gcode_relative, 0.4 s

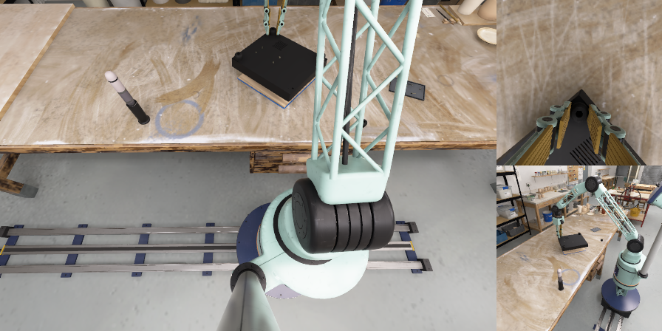R 818 -323 129, 0 0 -100, -43 -90 0, 33. Base. Head -26 65. Camera 34 183 653, 38 -19 -91, -44 -90 0

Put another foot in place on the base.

G91 G1 X0.0 Y0.0 Z0.0 A0.0 B0.0 C0.0 S48.3
